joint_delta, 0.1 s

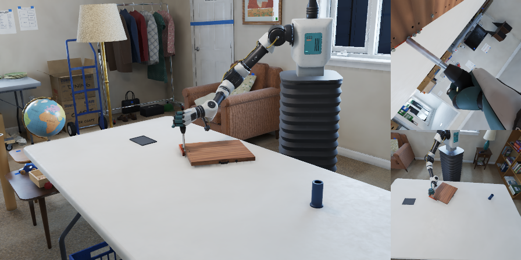R joints -8 46 61 -68 -34 38, 378 -717 166, 2 -100 -9, 99 3 -10, 0, tips 35 63 102, 20 37 68, 5 37 68, -9 34 63, -22 32 59. Torso joints 420. Base. Camera 2206 -254 692, -94 -17 -29, -17 98 -4

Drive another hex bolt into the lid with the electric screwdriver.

R501501502508501494500t500501500i501509490m499510492r499509490l499510490 B500500500
